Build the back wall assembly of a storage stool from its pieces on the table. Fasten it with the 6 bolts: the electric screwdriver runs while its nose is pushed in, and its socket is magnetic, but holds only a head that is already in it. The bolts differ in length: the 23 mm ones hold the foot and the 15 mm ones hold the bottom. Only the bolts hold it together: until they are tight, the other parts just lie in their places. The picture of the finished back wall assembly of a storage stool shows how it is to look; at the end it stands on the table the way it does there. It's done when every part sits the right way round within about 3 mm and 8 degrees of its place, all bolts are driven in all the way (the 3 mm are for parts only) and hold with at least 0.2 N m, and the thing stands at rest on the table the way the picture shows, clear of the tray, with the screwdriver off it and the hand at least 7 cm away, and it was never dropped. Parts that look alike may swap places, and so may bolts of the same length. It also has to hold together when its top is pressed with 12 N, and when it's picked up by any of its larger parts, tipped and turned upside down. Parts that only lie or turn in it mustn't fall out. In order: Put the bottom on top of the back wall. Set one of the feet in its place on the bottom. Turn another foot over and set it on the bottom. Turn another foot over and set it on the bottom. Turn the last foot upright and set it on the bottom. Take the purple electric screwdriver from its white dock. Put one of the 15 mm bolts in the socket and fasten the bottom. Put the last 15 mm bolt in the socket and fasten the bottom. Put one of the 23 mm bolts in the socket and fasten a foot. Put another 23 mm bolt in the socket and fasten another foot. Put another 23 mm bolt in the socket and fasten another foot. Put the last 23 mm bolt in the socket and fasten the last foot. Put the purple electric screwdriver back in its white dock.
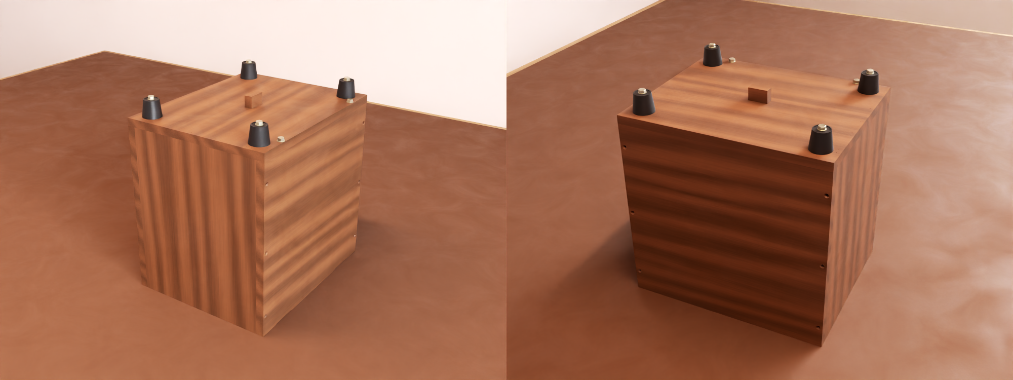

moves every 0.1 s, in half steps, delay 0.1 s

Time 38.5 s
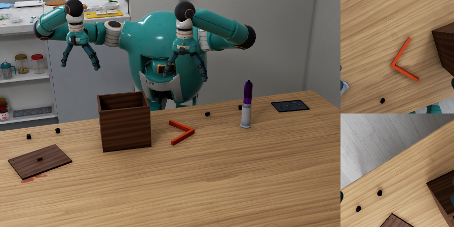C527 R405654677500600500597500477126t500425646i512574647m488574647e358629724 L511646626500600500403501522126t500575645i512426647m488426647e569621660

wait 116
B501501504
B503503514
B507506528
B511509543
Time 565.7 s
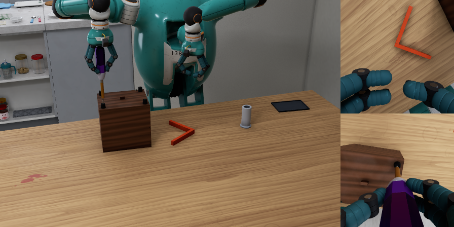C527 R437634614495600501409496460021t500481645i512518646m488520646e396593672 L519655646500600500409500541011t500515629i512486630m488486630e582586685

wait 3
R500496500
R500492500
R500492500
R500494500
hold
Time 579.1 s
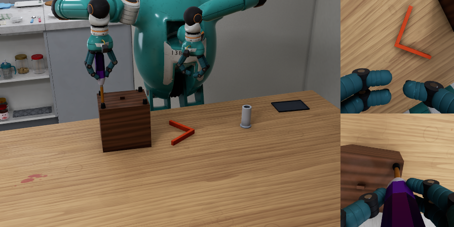C527 R436639614495600501409496460021t500481645i512518646m488520646e395594673 L519655646500600500409500541011t500515629i512486630m488486630e582586685

hold
hold
hold
R500508500
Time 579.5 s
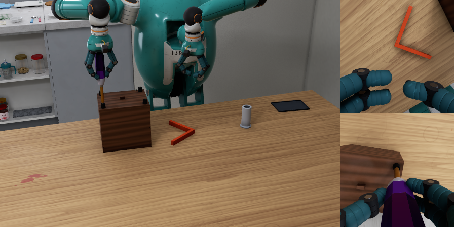C527 R436639614495600501409496460021t500481645i512518646m488520646e395594673 L519655646500600500409500541011t500515629i512486630m488486630e582586685

hold
hold
hold
hold
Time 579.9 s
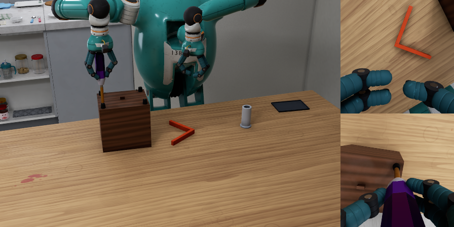C527 R436639614495600501409496460021t500481645i512518646m488520646e395594673 L519655646500600500409500541011t500515629i512486630m488486630e582586685

hold
hold
hold
hold
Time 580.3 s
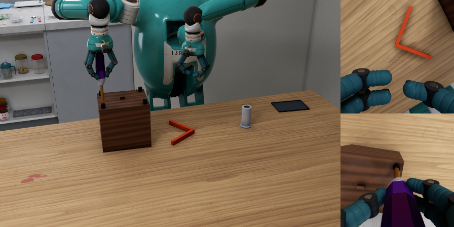C527 R436639614495600501409496460021t500481645i512518646m488520646e395594673 L519655646500600500409500541011t500515629i512486630m488486630e582586685

hold
hold
hold
R500508500
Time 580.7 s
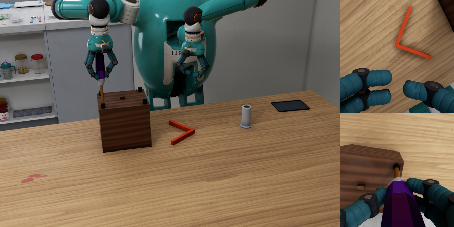C527 R436639614495600501409496460021t500481645i512518646m488520646e395594673 L519655646500600500409500541011t500515629i512486630m488486630e582586685

hold
R498510500
hold
R500510502
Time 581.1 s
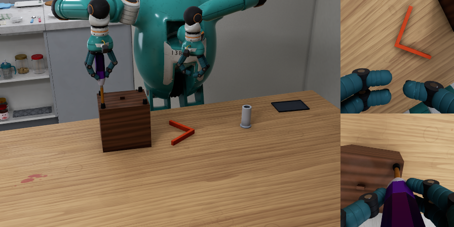C527 R436639614495600500409496460021t500481645i512518646m488520646e395594673 L519655646500600500409500541011t500515629i512486630m488486630e582586685

R500510502
hold
hold
hold
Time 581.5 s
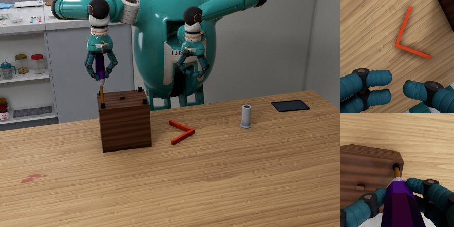C527 R436640614495600500409496460021t500481645i512518646m488520646e395594673 L519655646500600500409500541011t500515629i512486630m488486630e582586685

hold
hold
hold
hold
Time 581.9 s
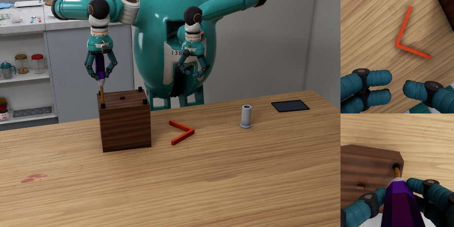C527 R436640614495600500409496460021t500481645i512518646m488520646e395594673 L519655646500600500409500541011t500515629i512486630m488486630e582586685

hold
hold
hold
R500510500
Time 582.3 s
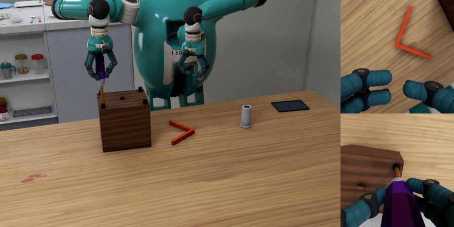C527 R436640614495600500409496460021t500481645i512518646m488520646e395594673 L519655646500600500409500541011t500515629i512486630m488486630e582586685

hold
hold
hold
hold
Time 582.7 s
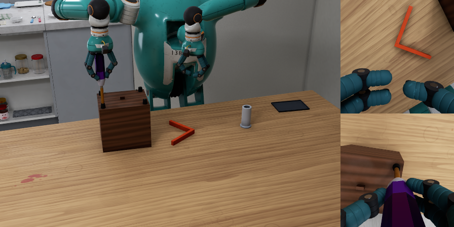C527 R436640614495600500409496460021t500481645i512518646m488520646e395594673 L519655646500600500409500541011t500515629i512486630m488486630e582586685

R500510500
hold
hold
hold
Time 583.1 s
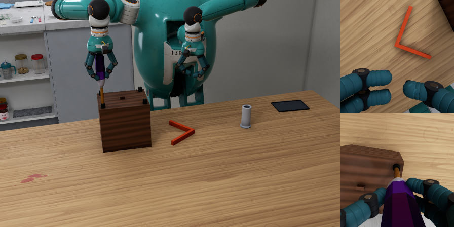C527 R436640614495600500409496460021t500481645i512518646m488520646e395594673 L519655646500600500409500541011t500515629i512486630m488486630e582586685

R500510500
hold
hold
hold
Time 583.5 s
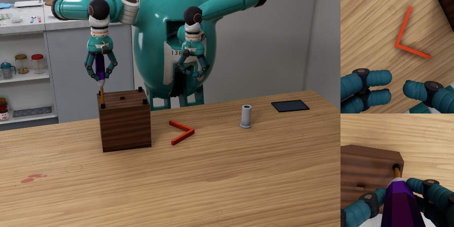C527 R436640614495600500409496460021t500481645i512518646m488520646e395594673 L519655646500600500409500541011t500515629i512486630m488486630e582586685

hold
hold
hold
hold
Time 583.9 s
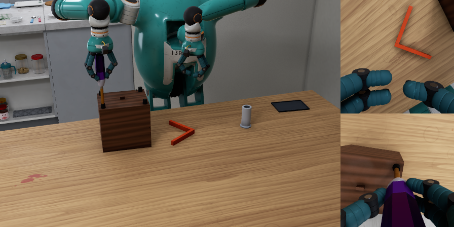C527 R436640614495600500409496460021t500481645i512518646m488520646e395594673 L519655646500600500409500541011t500515629i512486630m488486630e582586685

hold
hold
hold
hold
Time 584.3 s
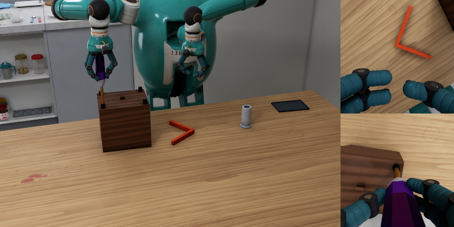C527 R436640614495600500409496460021t500481645i512518646m488520646e395594673 L519655646500600500409500541011t500515629i512486630m488486630e582586685

hold
hold
hold
hold
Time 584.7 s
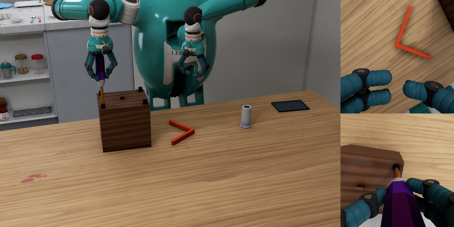C527 R436640614495600500409496459021t500481645i512518646m488520646e395594673 L519655646500600500409500541011t500515629i512486630m488486630e582586685

Ri500479491
hold
hold
hold
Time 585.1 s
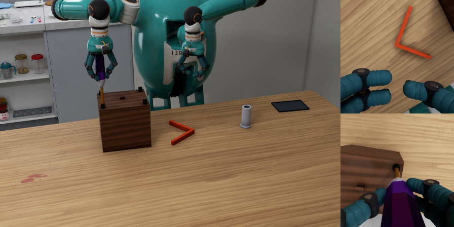C527 R436640614495600500409496460021t500481645i512518646m488520646e395594673 L519655646500600500409500541011t500515629i512486630m488486630e582586685

hold
hold
hold
hold
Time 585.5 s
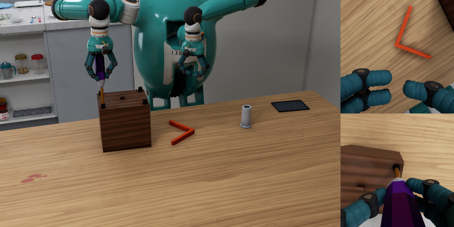C527 R436640614495600500409496460021t500481645i512518646m488520646e395594673 L519655646500600500409500541011t500515629i512486630m488486630e582586685

hold
hold
hold
hold
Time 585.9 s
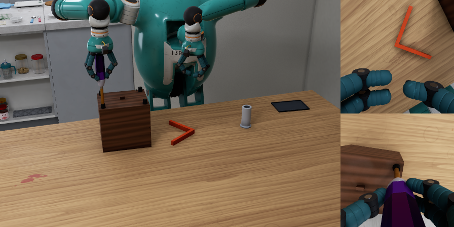C527 R436640614495600500409496460021t500481645i512518646m488520646e395594673 L519655646500600500409500541011t500515629i512486630m488486630e582586685

hold
hold
hold
hold
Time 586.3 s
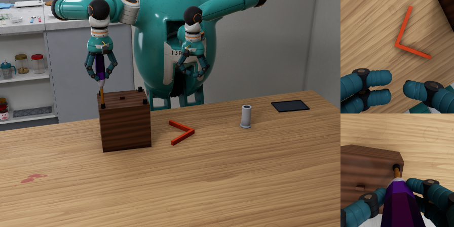C527 R436640614495600500409496460021t500481645i512518646m488520646e395594673 L519655646500600500409500541011t500515629i512486630m488486630e582586685

hold
hold
hold
hold
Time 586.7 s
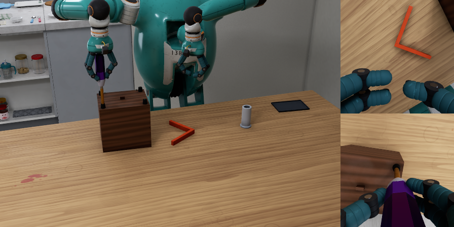C527 R436640614495600500409496460021t500481645i512518646m488520646e395594673 L519655646500600500409500541011t500515629i512486630m488486630e582586685

hold
hold
hold
hold
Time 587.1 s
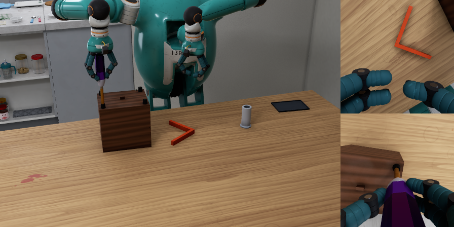C527 R436640614495600500409496460021t500481645i512518646m488520646e395594673 L519655646500600500409500541011t500515629i512486630m488486630e582586685

hold
hold
hold
hold
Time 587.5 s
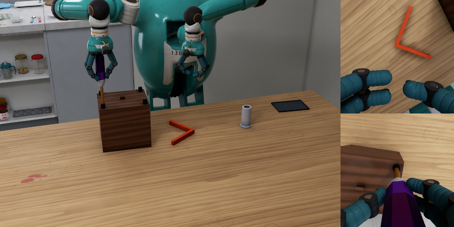C527 R436640614495600500409496460021t500481645i512518646m488520646e395594673 L519655646500600500409500541011t500515629i512486630m488486630e582586685

hold
hold
hold
hold
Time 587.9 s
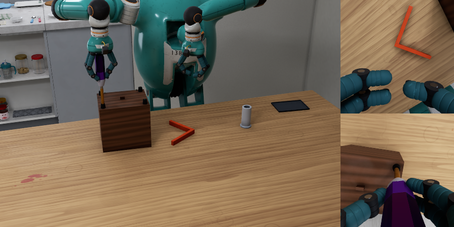C527 R436640614495600500409496460021t500481645i512518646m488520646e395594673 L519655646500600500409500541011t500515629i512486630m488486630e582586685

hold
hold
hold
hold
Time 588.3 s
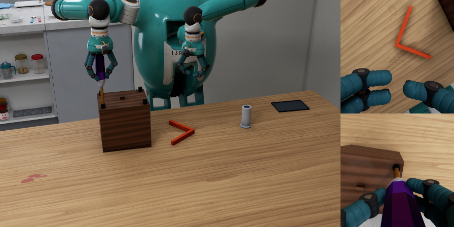C527 R436640614495600500409496460021t500481645i512518646m488520646e395594673 L519655646500600500409500541011t500515629i512486630m488486630e582586685

hold
hold
hold
Rt500526488
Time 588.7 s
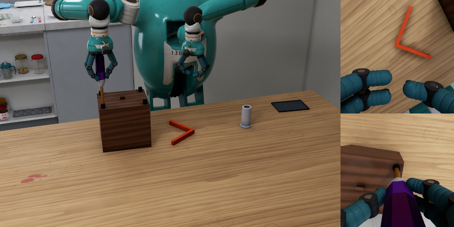C527 R436640614495600500409496460021t500481645i512518646m488520646e395594673 L519655646500600500409500541011t500515629i512486630m488486630e582586685

hold
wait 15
R500506502 L506500501500498500500
R500504502 L514502502500496500500
R500498500 L532502502500492500500
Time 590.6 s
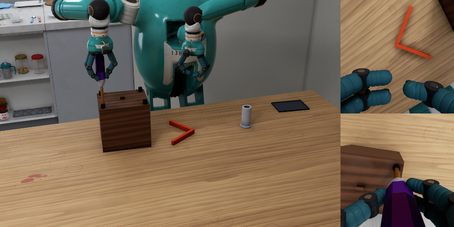C527 R436640614495600501409496460021t500481645i512518646m488520646e395594673 L520655647500600500409500541011t500515629i512486630m488486630e583586685

R502492500 L552502503500488500500
R502486500 L574500506500482500500
R502474500 L591500511500480500500
R506462503500496500500 L603500512500478500500
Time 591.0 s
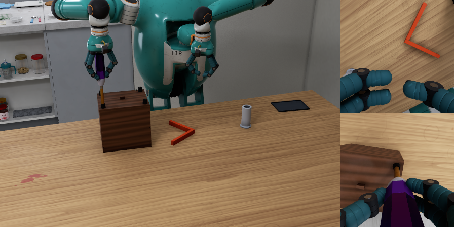C527 R436639614495600501409496460021t500481645i512518646m488520646e395594672 L531655647500600499405500532011t500515629i512486630m488486630e592585688

R513462508500492500500 L606502511502478500500
R531464510500488500500 L606502511502478500500
R548466515500482500500 L605502513502478500500
R570470522500478500500 L605502513500478500500e563496553
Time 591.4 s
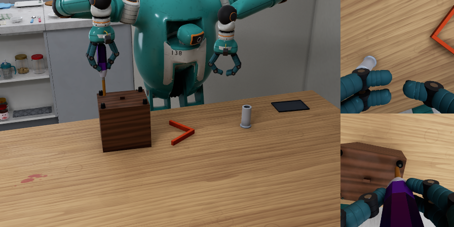C527 R440631616496600501411496455021t500481645i512518646m488520646e397592671 L553655650500600500401500516011t500515629i512486630m488486630e610585698

R585480530502476500500e532488476 L605500513500480500500
R594492535502474500500e536480477 L605498513500480500500
R598498536500474498500 L606500511502478498500
R602502534500474498500e548492472 L608502511500478498500
